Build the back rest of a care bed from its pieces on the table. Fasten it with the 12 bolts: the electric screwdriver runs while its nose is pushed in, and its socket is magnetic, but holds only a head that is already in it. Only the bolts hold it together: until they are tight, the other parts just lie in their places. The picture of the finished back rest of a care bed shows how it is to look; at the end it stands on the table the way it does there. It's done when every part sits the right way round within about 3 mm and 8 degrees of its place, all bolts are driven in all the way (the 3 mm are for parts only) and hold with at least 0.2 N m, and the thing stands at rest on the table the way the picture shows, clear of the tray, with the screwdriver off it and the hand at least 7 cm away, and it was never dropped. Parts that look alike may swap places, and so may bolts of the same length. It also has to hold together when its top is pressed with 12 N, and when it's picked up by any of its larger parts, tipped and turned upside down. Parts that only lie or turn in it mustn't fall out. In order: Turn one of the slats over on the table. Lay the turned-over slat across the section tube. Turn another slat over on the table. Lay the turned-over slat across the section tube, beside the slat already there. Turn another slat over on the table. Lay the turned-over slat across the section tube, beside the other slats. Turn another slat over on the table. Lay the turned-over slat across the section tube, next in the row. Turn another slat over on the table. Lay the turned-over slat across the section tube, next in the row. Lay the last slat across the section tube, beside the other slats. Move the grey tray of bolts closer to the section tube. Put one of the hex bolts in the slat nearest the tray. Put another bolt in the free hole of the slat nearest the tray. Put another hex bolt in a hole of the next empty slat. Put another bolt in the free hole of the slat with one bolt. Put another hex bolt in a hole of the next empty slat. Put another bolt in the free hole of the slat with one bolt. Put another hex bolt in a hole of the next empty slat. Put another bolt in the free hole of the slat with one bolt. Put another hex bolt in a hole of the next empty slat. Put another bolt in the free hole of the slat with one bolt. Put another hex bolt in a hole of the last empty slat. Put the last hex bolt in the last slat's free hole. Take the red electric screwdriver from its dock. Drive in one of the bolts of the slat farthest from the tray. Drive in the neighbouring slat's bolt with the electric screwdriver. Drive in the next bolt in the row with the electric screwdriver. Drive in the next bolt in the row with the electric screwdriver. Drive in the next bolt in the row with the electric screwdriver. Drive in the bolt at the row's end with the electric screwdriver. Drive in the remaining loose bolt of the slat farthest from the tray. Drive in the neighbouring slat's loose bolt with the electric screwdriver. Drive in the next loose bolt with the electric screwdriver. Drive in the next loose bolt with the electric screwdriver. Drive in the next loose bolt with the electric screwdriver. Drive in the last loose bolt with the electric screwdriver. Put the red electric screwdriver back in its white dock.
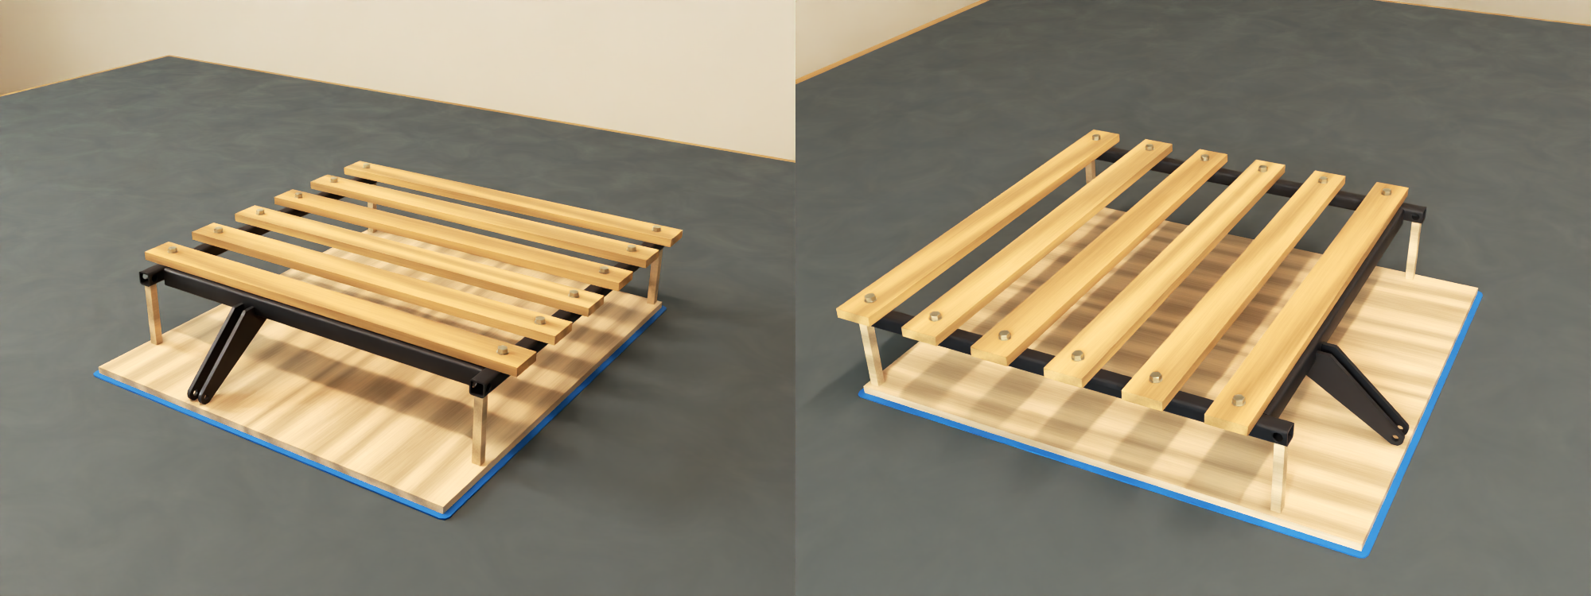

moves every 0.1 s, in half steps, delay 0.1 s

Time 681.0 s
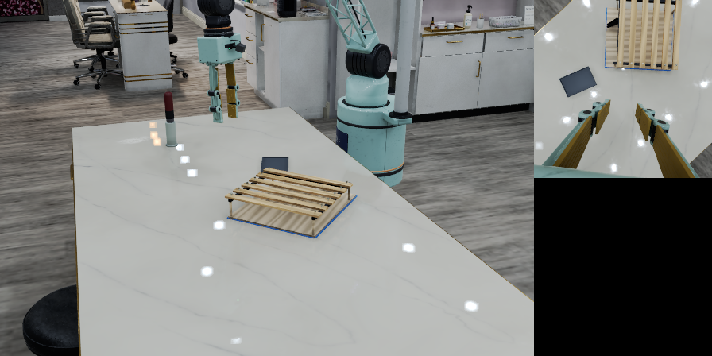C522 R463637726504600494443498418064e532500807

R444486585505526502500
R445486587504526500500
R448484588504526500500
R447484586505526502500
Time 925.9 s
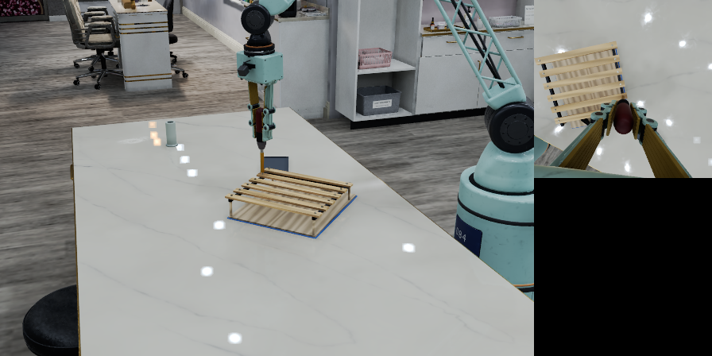C522 R494646699502600504437499577032e584490677

hold
hold
hold
hold
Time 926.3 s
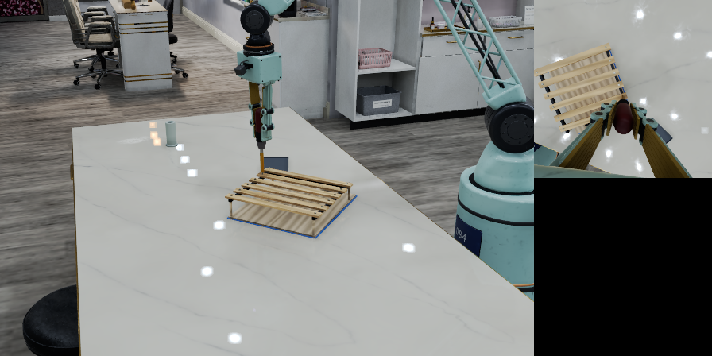C522 R494646699502600503442499582032e584490677

hold
hold
hold
hold
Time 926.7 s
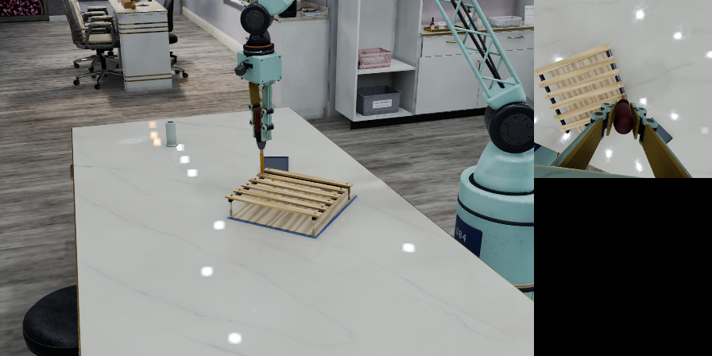C522 R494646699502600503442499582032e584490677

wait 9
R499498498
R499494498
R494490494
R487486489
R483490486
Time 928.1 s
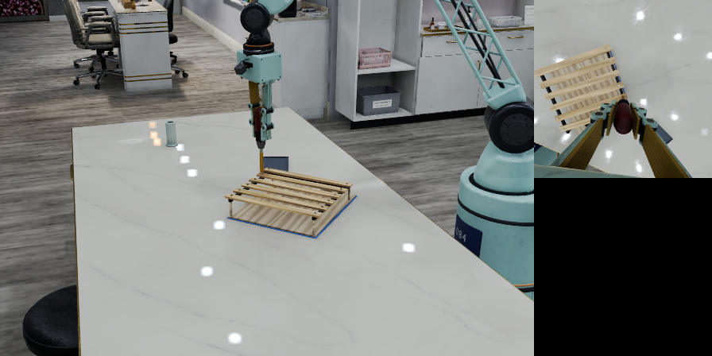C522 R493645698502600503442499582032e585489677

R483496486
R489498492
hold
hold
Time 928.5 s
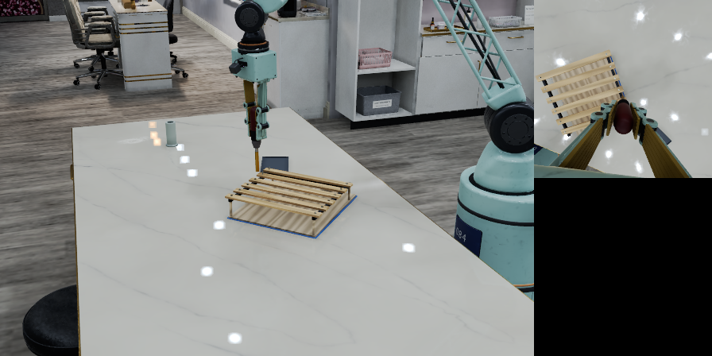C522 R490643695503600503442499582032e583490676

hold
hold
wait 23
R502498504
R509498509
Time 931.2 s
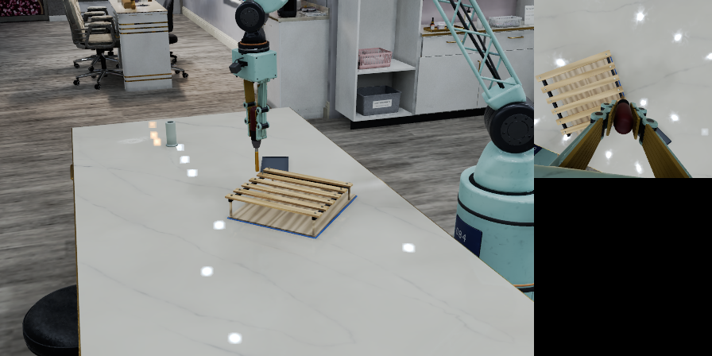C522 R490643696502600503442499582032e583490676

R515498515
R519502517
R517504514
R508504507
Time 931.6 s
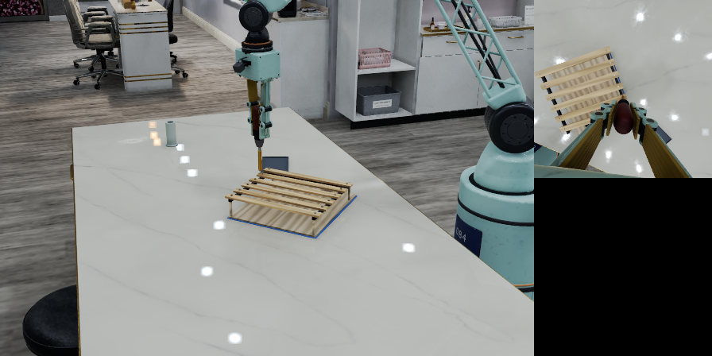C522 R493644699502600502442499582032e585489677

R504500503
hold
hold
hold
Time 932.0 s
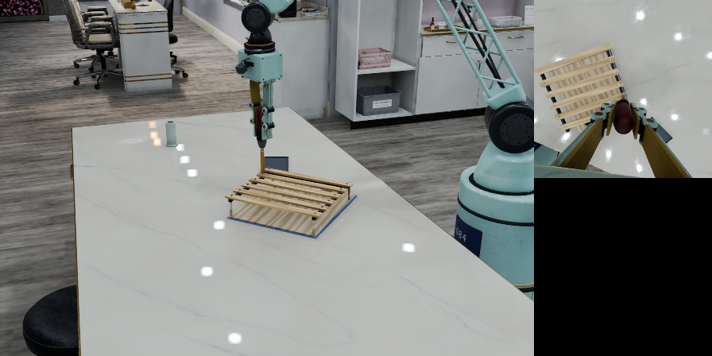C522 R494645699502600503442499582032e585489678

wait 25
R500500500
hold
R500502500
R500502500
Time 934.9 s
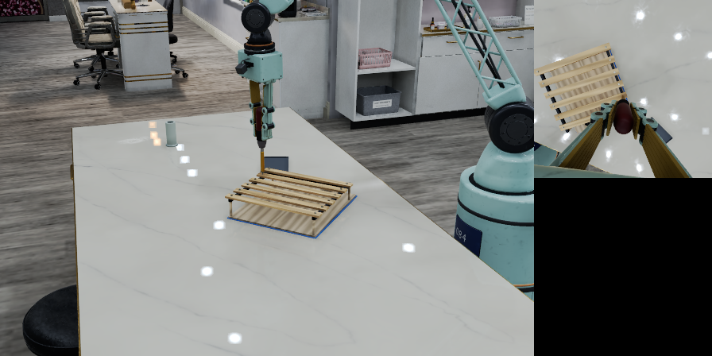C522 R494645699502600503442499582032e585489678

R500504500
hold
R499500498
R498500496
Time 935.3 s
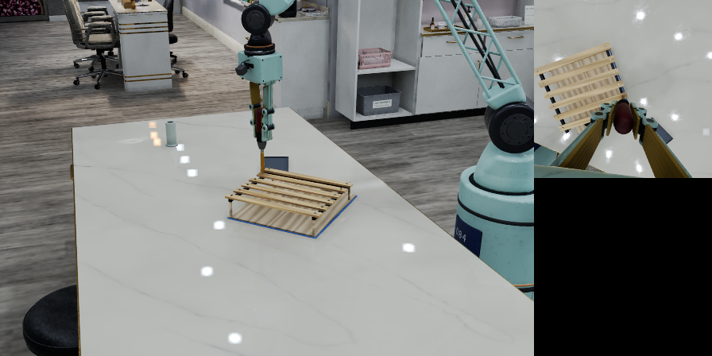C522 R494646699502600503442499582032e585489678

R498500496500476500500
R499500498500442500500
R499500498498422501500
R500500500498420501500
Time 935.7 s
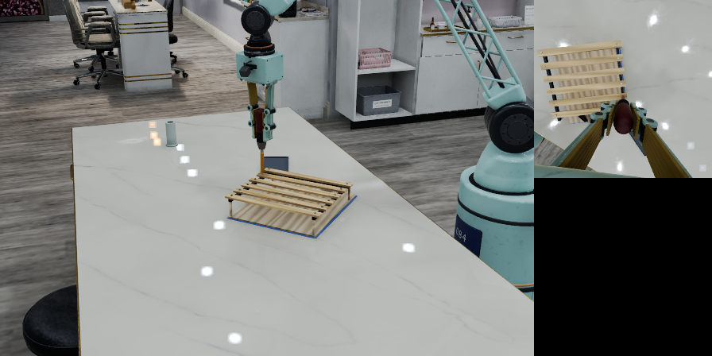C522 R494646699502600504421499561032e584489677

R498498501500422500500
R500498500500424500500
R500498500500444500500
R500498500
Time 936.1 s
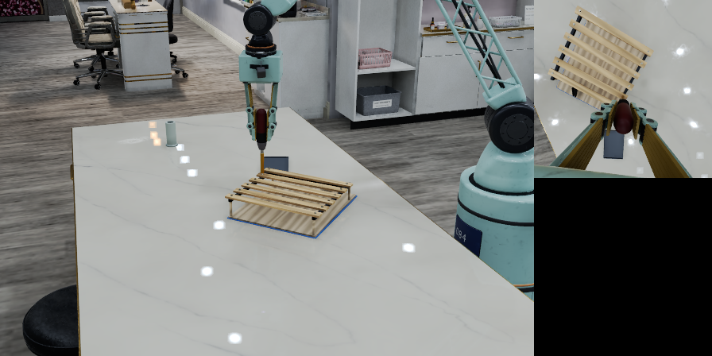C522 R494646699499600504400499507032e585489677

hold
R500498500500500500500
R500498500
hold
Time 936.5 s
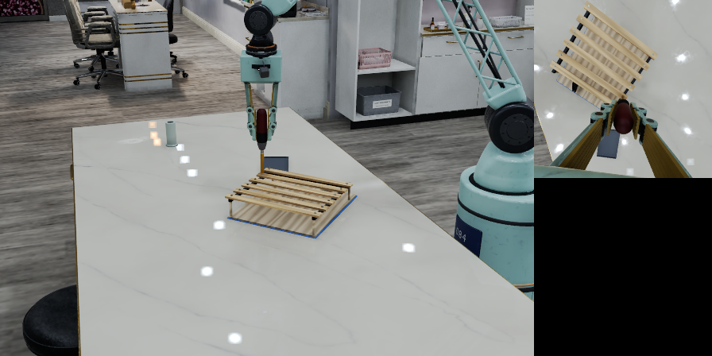C522 R494646699499600504400499502032e586489677

hold
hold
hold
hold
hold
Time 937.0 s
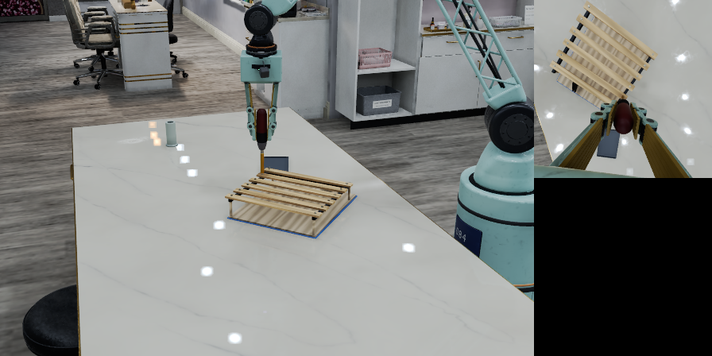C522 R494646699499600504400499502032e586489677

hold
hold
R500498500500498500500
hold
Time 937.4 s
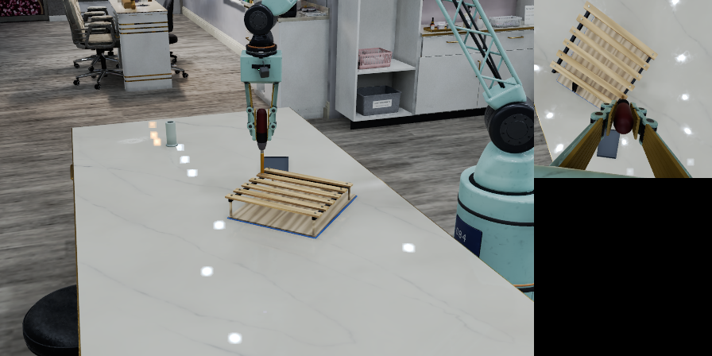C522 R494646699499600504400499502032e586489677

hold
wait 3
R500500500
hold
R500502500
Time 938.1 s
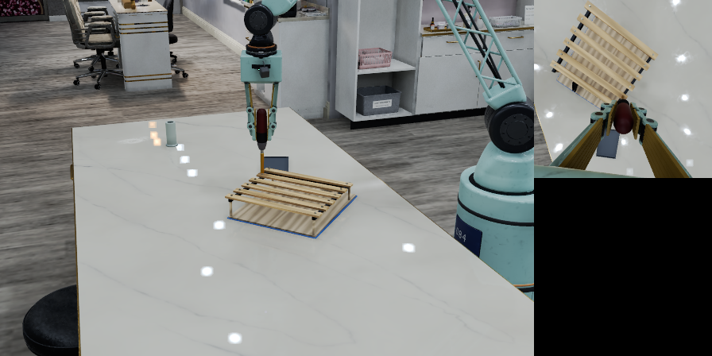C522 R494646699499600504400499501032e586489677

R500506500
R500508500
R500510500
R500510500
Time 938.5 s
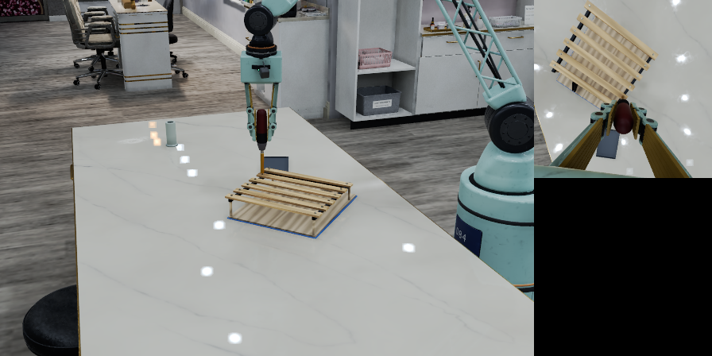C522 R494646699499600503400499501032e585489677

hold
R500508500
R500508500
hold
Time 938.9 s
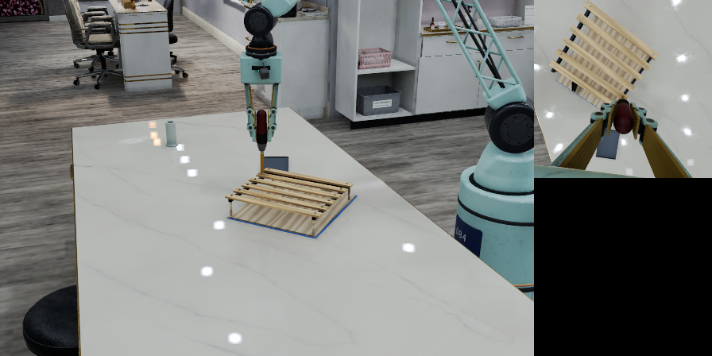C522 R494647699499600504400499501032e585489678

R501508502
hold
hold
hold
